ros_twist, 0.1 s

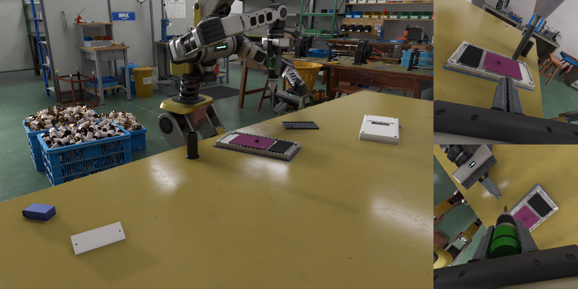R 415 -104 273, 0 0 -100, 87 -50 1, 37. L 419 -58 99, -10 -95 -30, -98 5 19, 2. Base. Camera 955 -1370 490, -50 79 -36, 85 53 0

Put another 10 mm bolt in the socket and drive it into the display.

right_twist: {linear: {x: 0.000, y: 0.000, z: 0.000}, angular: {x: 0.00, y: 0.00, z: 0.00}}
right_gripper: {position: 0.027}
left_twist: {linear: {x: 0.001, y: -0.088, z: -0.007}, angular: {x: -0.37, y: -0.49, z: 0.13}}
left_gripper: {position: 0.000}
cmd_vel: {linear: {x: 0.000, y: 0.000}, angular: {z: 0.00}}
